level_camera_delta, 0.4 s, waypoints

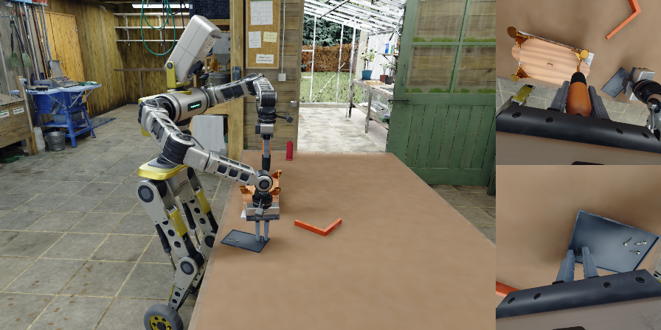R 50 625 1054, 0 100 -1, -100 0 -9, 16. L 73 388 1274, 0 100 -1, -7 -1 -100, 34. Base. Camera 646, 0 32 95, 100 0 0

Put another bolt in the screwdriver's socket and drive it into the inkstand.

R502504499500500500485 L500511501501500500490 B500500500
